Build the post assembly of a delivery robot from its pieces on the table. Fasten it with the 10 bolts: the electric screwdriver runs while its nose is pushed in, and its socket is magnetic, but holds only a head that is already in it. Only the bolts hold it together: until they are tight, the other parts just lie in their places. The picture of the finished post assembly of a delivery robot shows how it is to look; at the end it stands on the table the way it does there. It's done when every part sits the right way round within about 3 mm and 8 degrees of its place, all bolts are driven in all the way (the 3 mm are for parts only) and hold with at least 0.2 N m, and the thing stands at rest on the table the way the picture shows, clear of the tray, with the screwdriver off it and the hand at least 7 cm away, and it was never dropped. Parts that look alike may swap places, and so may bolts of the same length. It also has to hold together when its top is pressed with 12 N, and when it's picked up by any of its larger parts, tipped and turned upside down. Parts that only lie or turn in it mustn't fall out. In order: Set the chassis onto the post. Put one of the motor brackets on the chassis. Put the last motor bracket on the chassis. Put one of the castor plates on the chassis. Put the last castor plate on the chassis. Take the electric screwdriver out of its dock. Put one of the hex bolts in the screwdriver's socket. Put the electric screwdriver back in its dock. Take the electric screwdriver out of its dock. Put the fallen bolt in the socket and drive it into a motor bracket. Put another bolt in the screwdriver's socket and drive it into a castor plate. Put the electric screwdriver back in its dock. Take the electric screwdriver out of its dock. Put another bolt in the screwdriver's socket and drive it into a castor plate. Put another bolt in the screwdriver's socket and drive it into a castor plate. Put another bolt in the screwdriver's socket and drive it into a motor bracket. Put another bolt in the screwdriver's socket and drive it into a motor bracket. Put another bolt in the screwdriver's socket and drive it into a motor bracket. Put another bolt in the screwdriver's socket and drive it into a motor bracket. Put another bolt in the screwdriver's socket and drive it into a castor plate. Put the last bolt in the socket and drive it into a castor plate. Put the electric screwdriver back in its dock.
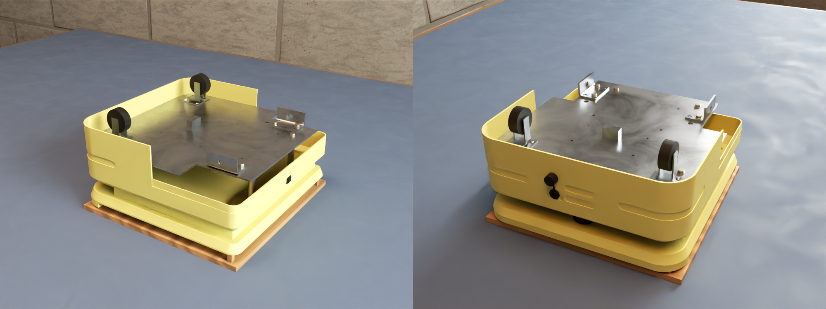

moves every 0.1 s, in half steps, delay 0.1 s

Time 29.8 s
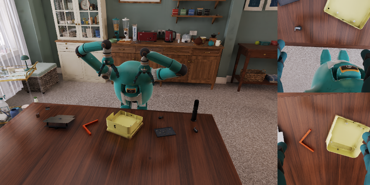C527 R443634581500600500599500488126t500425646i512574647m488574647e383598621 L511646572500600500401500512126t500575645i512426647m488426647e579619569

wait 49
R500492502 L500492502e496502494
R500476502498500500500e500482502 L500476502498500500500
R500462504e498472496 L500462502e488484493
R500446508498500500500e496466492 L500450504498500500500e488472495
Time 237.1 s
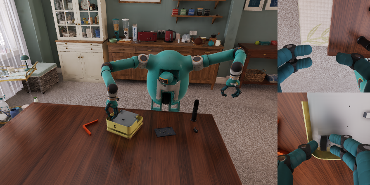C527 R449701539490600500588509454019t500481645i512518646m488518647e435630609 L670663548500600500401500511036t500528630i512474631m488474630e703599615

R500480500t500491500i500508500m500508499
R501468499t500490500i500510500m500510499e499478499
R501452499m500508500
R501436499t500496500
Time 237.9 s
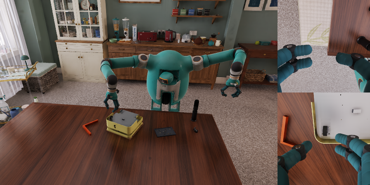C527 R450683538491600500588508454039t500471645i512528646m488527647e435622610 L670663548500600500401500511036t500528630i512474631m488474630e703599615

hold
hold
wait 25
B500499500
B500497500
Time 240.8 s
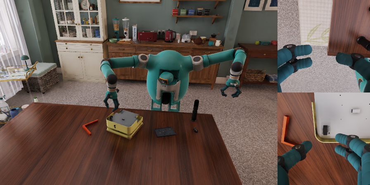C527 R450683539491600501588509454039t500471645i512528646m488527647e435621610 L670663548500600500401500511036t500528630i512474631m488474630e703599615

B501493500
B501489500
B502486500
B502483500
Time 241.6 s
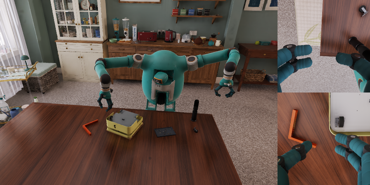C527 R437682539491600501588509454039t500471645i512528646m488527647e423621610 L657663548500600500401500511036t500528630i512474631m488474630e692599615

B504469500
R500500500 B504467500
B504465500
B504464500
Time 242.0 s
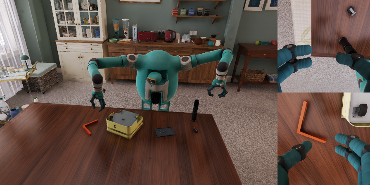C527 R423683538491600501588509454039t500471645i512528646m488527647e410621610 L643663548500600500401500510036t500528630i512474631m488474630e678599615

B504463500
B504462501
B505462501
B505462500
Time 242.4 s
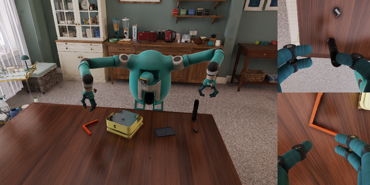C527 R406683538491600501588509454039t500471645i512528646m488527647e393621609 L626663548500600500401500510036t500528630i512474631m488474630e662599615

B504462500
L500500500 B504463500
B504464500
B504466500
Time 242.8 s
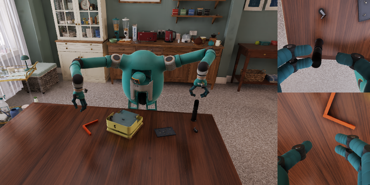C527 R389683538491600501588509454039t500471645i512528646m488527647e376621609 L609663548500600500401500510036t500528630i512474631m488474630e645599615

B504467501
B504469501
B503471500
B503473500
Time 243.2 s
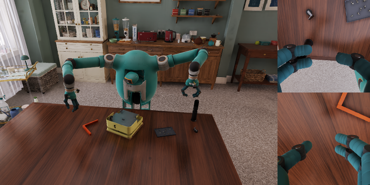C527 R375683537491600501589509454039t500471645i512528646m488527647e362621609 L595663548500600500401500510036t500528630i512474631m488474630e630599615

B503476500
B503480500
B502483500
B501486500
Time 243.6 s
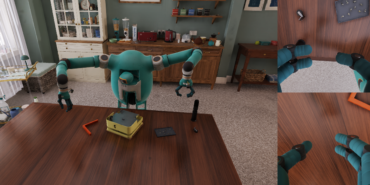C527 R364683537491600501589508454039t500471645i512528646m488527647e349621609 L584663548500600500401500510036t500528630i512474631m488474630e617599615

B501489500
B501493500
hold
hold
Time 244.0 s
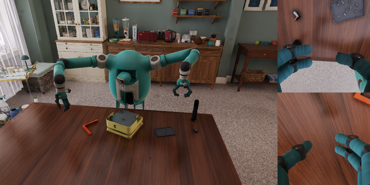C527 R360683537491600501589508454039t500471645i512528646m488527647e346621609 L580663548500600500401500510036t500528630i512474631m488474630e614599615

hold
hold
hold
hold
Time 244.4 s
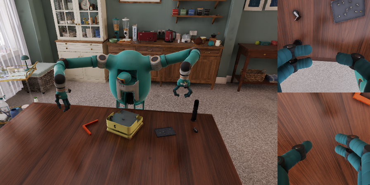C527 R361683537491600501589509454039t500471645i512528646m488527647e346621609 L581663548500600500401500510036t500528630i512474631m488474630e614599615

hold
hold
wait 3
E505504
E526517
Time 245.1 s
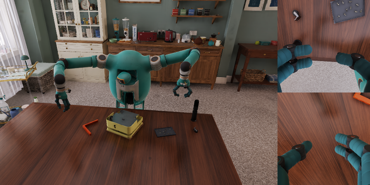C527 R361683537491600501589509454039t500471645i512528646m488527647e346621609 L581663548500600500401500510036t500528630i512474631m488474630e614599615

E558536
E590556
E611568
E613569
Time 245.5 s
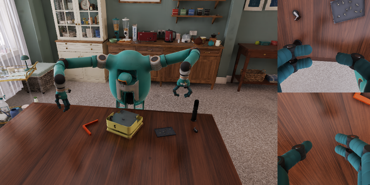C527 R361683537491600501589509454039t500471645i512528646m488527647e346621609 L581663548500600500401500510036t500528630i512474631m488474630e614599615

E596559
E563539
hold
hold
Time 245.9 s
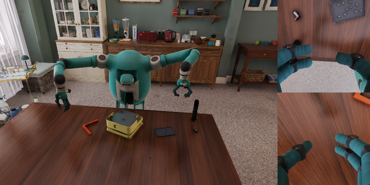C527 R361683537491600501589509454039t500471645i512528646m488527647e346621609 L581663548500600500401500510036t500528630i512474631m488474630e614599615

hold
hold
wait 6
E512492
E539473
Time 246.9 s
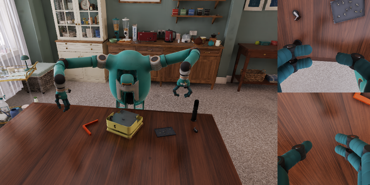C527 R361683537491600501589509454039t500471645i512528646m488527647e346621609 L581663548500600500401500510036t500528630i512474631m488474630e614599615

E572450
E598432
E608426
E598433
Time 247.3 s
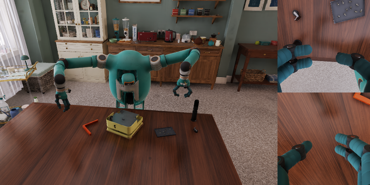C527 R361683537491600501589509454039t500471645i512528646m488527647e346621609 L581663548500600500401500510036t500528630i512474631m488474630e614599615

E569452
hold
hold
hold
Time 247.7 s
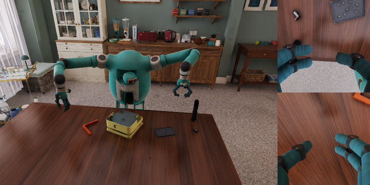C527 R361683537491600501589509454039t500471645i512528646m488527647e346621609 L581663548500600500401500510036t500528630i512474631m488474630e614599615

hold
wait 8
Li500499500m500499500
R501496506500494500500 L507510497500496500500t500507502i500491504m500491504
R503492514501488498500 L513522494500492500500t500510508i500486511m500486511
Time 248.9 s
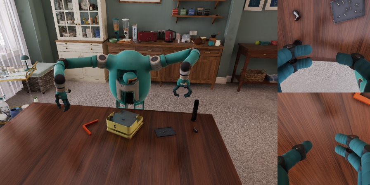C527 R361683537491600501589509455039t500471645i512528646m488527647e346621609 L581663548500600500400500510037t500528630i512474631m488474631e614599615

R501484527502476497500 L525542490500484500500t500512510
R501478539502462497500 L538562486500476500500
R502472549502454497500 L544572483500472500500
R501470553503452495500 L546576480500470500500t500502501
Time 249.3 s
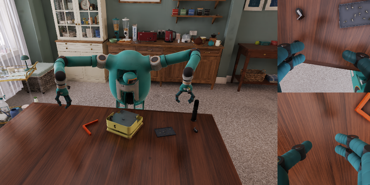C527 R361679544492600500597507476039t500471645i512528646m488527647e344618614 L587674545500600500400500495063t500541640i512460641m488460641e614600614

R502468556503450495500 L547578478498468499500t500500499
R502470556503450495500 L547578478498470499500t500499500
R500468555503450495500 L545578482498470499500t500499500
R502468556503448495500 L547578483498470499500
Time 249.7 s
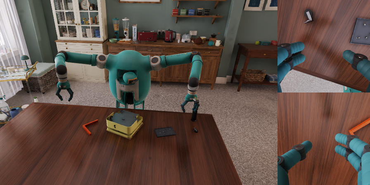C527 R362672556496600500599504514039t500471645i512528646m488527647e342611626 L598691540500600500404500472064t500541640i512460642m488460641e615605609

R502470556503450495500 L547576483498470499500
R501472553500454496500 L542574482500470500500
R500478540500462496500 L534560484500476500500
R500486526502474497500 L524540489498484499500
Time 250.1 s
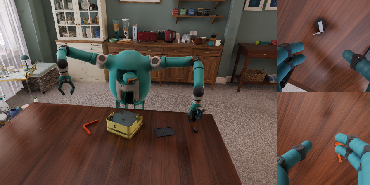C527 R362665568499600499587501549039t500471645i512528646m488527647e343602639 L608708537499600500413500451063t500541640i512460642m488460641e615613603

R500492512501488498500 L513522494498492499500
hold
hold
hold
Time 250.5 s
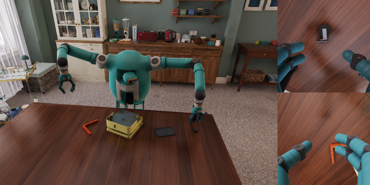C527 R362664571500600500583500556039t500471645i512528646m488527647e344599643 L610712536500600500415500447063t500541640i512460642m488460641e614617601

hold
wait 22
B500502500
B500507500
B500513500
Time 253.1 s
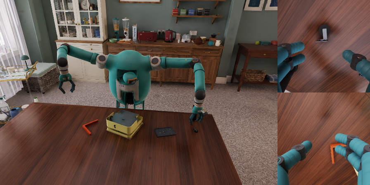C527 R362664571500600500583500556039t500471645i512528646m488527647e344599643 L610712536500600500415500447063t500541640i512460642m488460641e615617601

B500518500
B500522500
B501526500
B501529500
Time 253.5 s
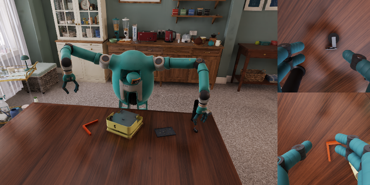C527 R371664570500600500583500556039t500471645i512528646m488527647e351599642 L619712535500600500415500447063t500541640i512460642m488460641e622617600

B500532501
B500534501
L502500501 B500535500
B500536500
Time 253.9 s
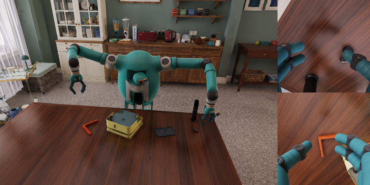C527 R388664568500600500583500556039t500471645i512528646m488527647e369599640 L636712533500600500415500447063t500541640i512460642m488460641e640617598

B501535500
B501534500
B500533500
B500530501
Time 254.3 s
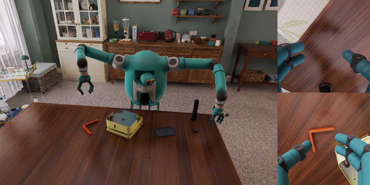C527 R401664566500600500583500556039t500471645i512528646m488527647e381599638 L649712531500600500415500447063t500541640i512460642m488460641e651617597

B500526501
B500522500
B501518500
B501514500
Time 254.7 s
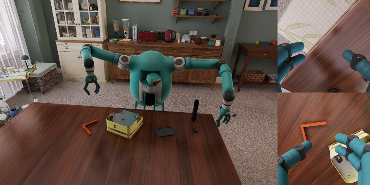C527 R412664565500600500583500556039t500471645i512528646m488527647e392599637 L660712530500600500415500447063t500541640i512460642m488460641e663617596

B500509500
hold
hold
hold
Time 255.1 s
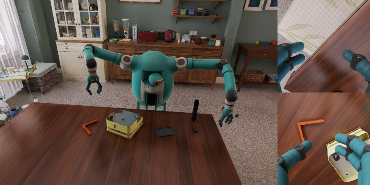C527 R416664564500600500583500556039t500471645i512528646m488527647e397599636 L664712530500600500415500447063t500541640i512460642m488460641e668617595

hold
hold
hold
hold
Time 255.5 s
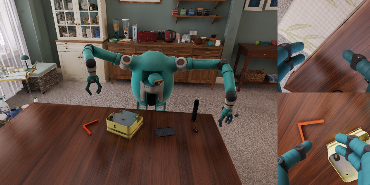C527 R415664564500600500583500556039t500471645i512528646m488527647e396599636 L663712530500600500415500447063t500541640i512460642m488460641e668617595

hold
hold
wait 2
E492502
E472507
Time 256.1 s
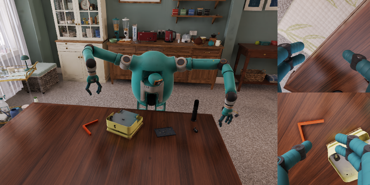C527 R415664564500600500583500556039t500471645i512528646m488527647e397599636 L663712530500600500415500447063t500541640i512460642m488460641e668617595

E442513
E409520
E381525
E361530
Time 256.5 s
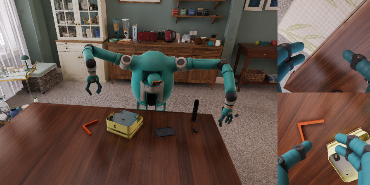C527 R415664564500600500583500556039t500471645i512528646m488527647e397599636 L663712530500600500415500447063t500541640i512460642m488460641e668617595

E350532
E350532
E361530
E381526
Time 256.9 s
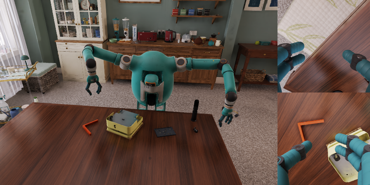C527 R415664564500600500583500556039t500471645i512528646m488527647e396599636 L663712530500600500415500447063t500541640i512460642m488460641e668617595

E410520
E444512
hold
hold
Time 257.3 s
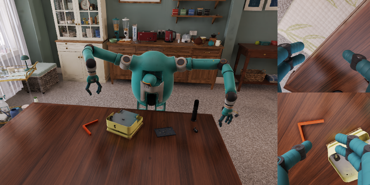C527 R415664564500600500583500556039t500471645i512528646m488527647e396599636 L663712530500600500415500447063t500541640i512460642m488460641e668617595

hold
hold
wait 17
L494500500t500496496i500507490m500507490
L480504499501498501500t500489489i500512489m500512489
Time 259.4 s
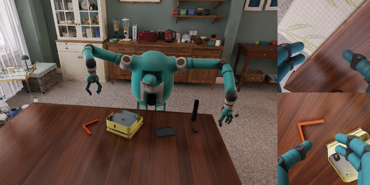C527 R415664564500600500583500556039t500471645i512528646m488527647e396599636 L663712530500600500415500447063t500540640i512461641m488461641e668617595

L458506498503496503500t500490490i500510491m500510491
L431508498507496505500t500493494i500503497m500503497
L414510498508494506500i500501499m500501499
L408510495508492506500t500504506i500503499m500503499
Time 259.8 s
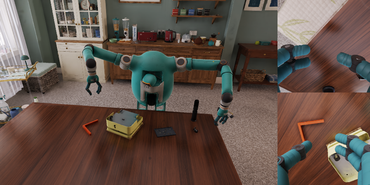C527 R415664564500600500583500556039t500471645i512528646m488527647e397599636 L651714530497600503417499444040t500529630i512471631m488471631e667619593

L407508493507492505500t500503506i500506499m500506499
L404510496507494505500t500500499i500501500m500501500
L408512497508494506500t500496496m500499501
L411512497508494506500t500497496
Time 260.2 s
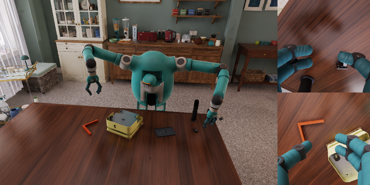C527 R415664564500600500583500556039t500471645i512528646m488527647e396599636 L631716529493599508420499440039t500530632i512475630m488475630e664624586

L422510498507494505500
L445506499506494503500e483510472
L469504501
L487502501501500501500
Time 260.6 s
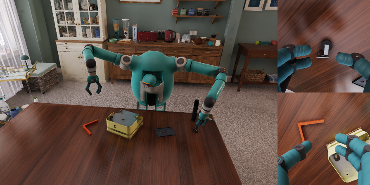C527 R415664564500600500583500556039t500471645i512528646m488527647e397599636 L616718529490599513423500436038t500528630i512473630m488473631e660629578

hold
hold
hold
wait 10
L499506501
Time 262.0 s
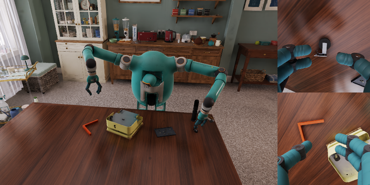C527 R415664564500600500583500556039t500471645i512528646m488527647e397599636 L615718529489599513423500436038t500528630i512473630m488473631e659629577

L499514501
L497528506
L495540507499498501500
L494542508
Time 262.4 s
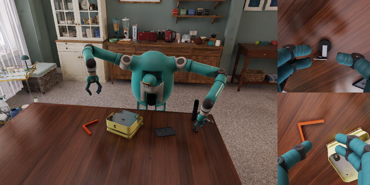C527 R415664564500600500583500556039t500471645i512528646m488527647e397599636 L615722530489599513423500436038t500528630i512473630m488473631e659630577

L494536505
L496528504
L497520503500500500500
L498514504
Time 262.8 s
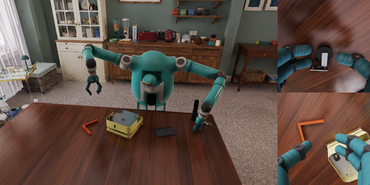C527 R415664564500600500583500556039t500471645i512528646m488527647e397599636 L613730531489599513423500436038t500528630i512473630m488473631e658635576

L500510503
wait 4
Li500499501
hold
hold
L500502500
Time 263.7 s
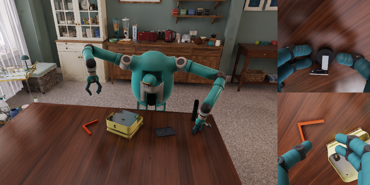C527 R415664564500600500583500556039t500471645i512528646m488527647e397599636 L613731531489599513423500436038t500528630i512473630m488473631e658636576

Lt500499500i500500501m500501500
Lt500495500i500505501m500505500
Li500505500
L500500500t500496500i500505500m500505500
Lt500497500i500505500m500505500
Li500505500m500505500
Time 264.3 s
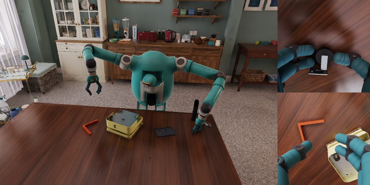C527 R415664564500600500583500556039t500471645i512528646m488527647e397599636 L613731531489599513423500436028t500523630i512478630m488479631e658636576

Lt500497499i500505500m500505500
Lt500497499i500505500m500505500
Lt500501500i500502500m500505500
Lt500500499m500501499
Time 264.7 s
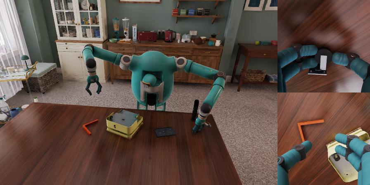C527 R415664564500600500583500556039t500471645i512528646m488527647e397599636 L613731531489599513423500436021t500521630i512483631m488484631e658636576

L500502500t500496497i500503498m500502498
Lt500492496i500505497m500504497
Lt500492497
Lt500492498i500507498m500506498
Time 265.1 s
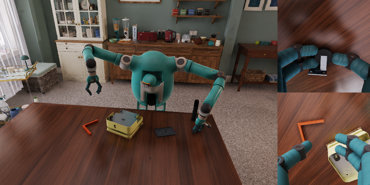C527 R415664564500600500583500556039t500471645i512528646m488527647e397599636 L613731531489599513423500436019t500520628i512483630m488485630e658636576

hold
Li500507497
Lt500493497
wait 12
Li500508496e507550526
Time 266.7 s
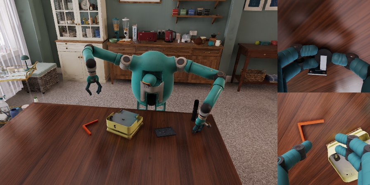C527 R415664564500600500583500556039t500471645i512528646m488527647e397599636 L613731531489599513423500436018t500520629i512483631m488485630e658636576

L500498500
L504494502
L500484497
L497472500
